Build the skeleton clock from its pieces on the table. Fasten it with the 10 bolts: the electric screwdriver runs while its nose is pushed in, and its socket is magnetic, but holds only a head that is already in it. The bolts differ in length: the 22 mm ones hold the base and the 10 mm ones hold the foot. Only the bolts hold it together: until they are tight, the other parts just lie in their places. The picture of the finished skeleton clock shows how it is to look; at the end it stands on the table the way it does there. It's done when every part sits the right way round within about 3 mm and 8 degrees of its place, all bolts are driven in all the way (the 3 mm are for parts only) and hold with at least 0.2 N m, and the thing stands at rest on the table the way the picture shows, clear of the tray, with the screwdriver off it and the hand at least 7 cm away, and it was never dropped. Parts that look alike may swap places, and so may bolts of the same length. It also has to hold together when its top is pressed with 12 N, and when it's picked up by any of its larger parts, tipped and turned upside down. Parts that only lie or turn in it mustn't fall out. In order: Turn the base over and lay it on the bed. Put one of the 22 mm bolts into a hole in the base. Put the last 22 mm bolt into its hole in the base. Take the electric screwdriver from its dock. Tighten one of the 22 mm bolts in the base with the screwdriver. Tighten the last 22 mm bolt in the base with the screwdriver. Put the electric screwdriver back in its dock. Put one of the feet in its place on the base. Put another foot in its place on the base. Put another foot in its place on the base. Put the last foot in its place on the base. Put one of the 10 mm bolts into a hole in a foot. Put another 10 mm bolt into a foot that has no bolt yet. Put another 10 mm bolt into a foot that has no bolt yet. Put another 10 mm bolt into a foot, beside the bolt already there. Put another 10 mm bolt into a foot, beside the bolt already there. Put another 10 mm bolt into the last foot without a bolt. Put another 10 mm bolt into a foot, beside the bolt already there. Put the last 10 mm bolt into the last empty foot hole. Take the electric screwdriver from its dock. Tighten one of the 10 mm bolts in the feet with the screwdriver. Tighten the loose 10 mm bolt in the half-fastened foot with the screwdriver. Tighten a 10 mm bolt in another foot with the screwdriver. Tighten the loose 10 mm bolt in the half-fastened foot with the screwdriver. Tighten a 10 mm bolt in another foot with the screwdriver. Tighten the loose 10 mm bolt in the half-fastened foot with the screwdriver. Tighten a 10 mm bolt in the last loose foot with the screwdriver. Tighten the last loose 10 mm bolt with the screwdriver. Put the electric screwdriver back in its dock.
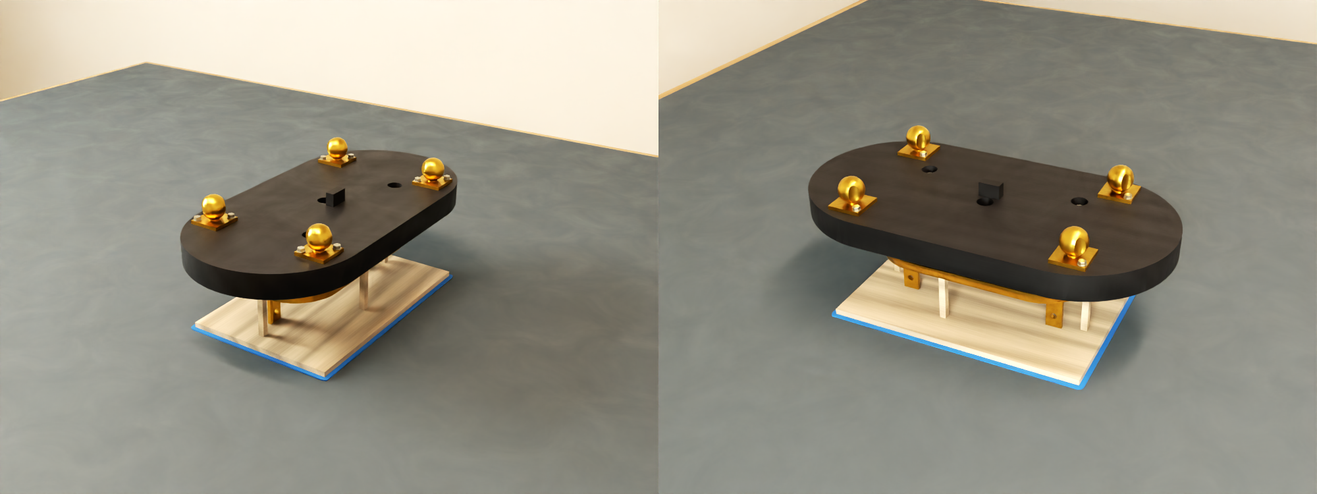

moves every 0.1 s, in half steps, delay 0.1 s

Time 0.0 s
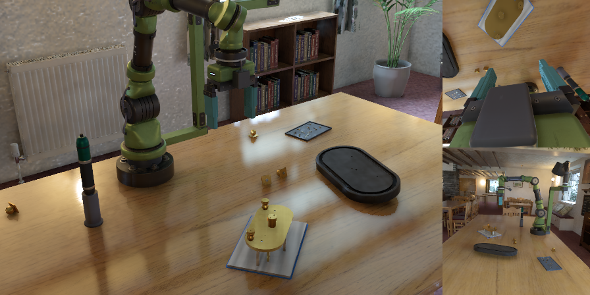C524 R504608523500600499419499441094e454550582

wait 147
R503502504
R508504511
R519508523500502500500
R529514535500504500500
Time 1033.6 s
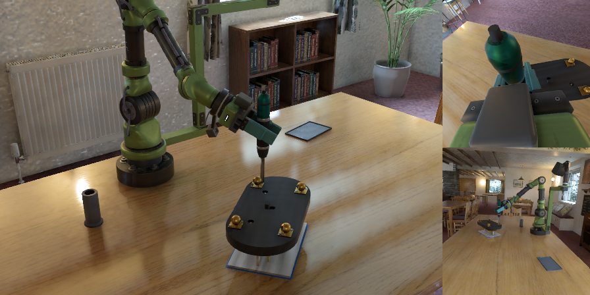C524 R531621531585545471468500405035e443548595

hold
hold
hold
R500506500
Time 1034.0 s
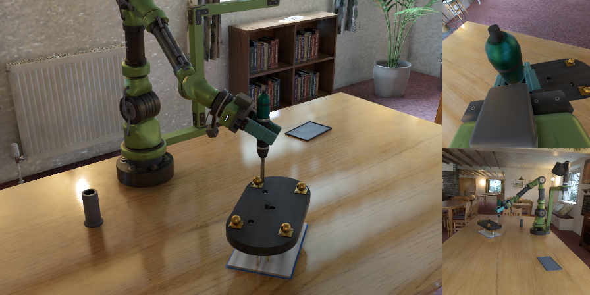C524 R531621531585545471468500405035e443548595

hold
hold
R500506500
hold
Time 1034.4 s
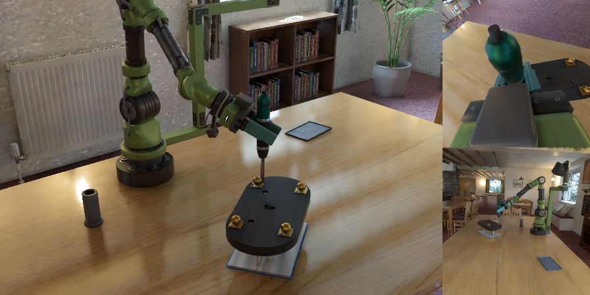C524 R531622531585545471468500405035e443548595

R500506500
hold
hold
hold
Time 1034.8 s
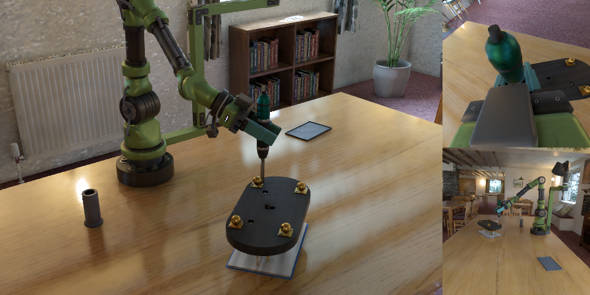C524 R531622531585545471468500405035e443548595

hold
hold
R500506500
hold
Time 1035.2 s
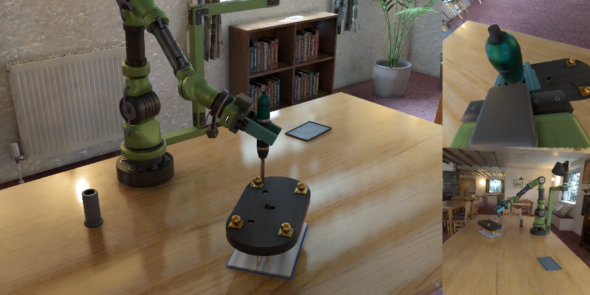C524 R531622531585545472469500405035e443548594

hold
hold
hold
R500506500
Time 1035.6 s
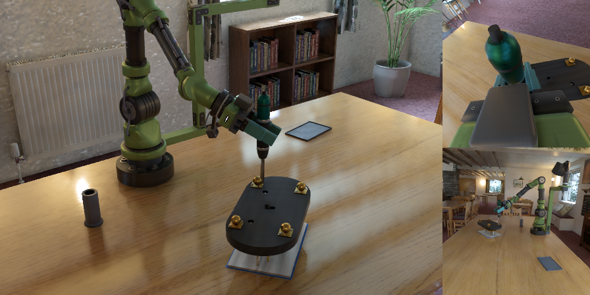C524 R531622531585545472468500405035e443548595

hold
hold
hold
hold
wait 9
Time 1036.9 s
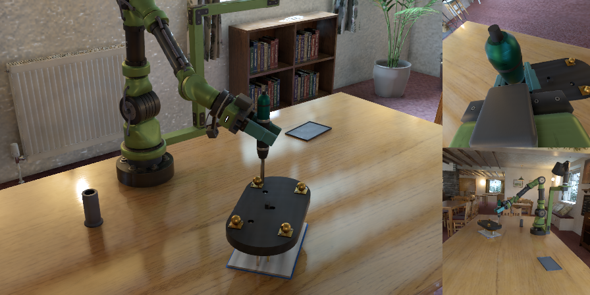C524 R531622531585545471468500405035e443548594

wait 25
R500504502
R500498502
R500494502
R500486500
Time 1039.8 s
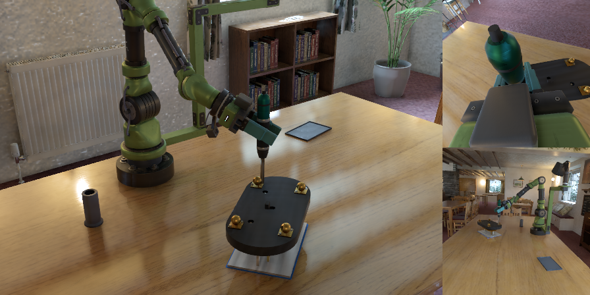C524 R531621531585545471468500405035e443548595

R497472496
R491464494
R484470493
R480478490
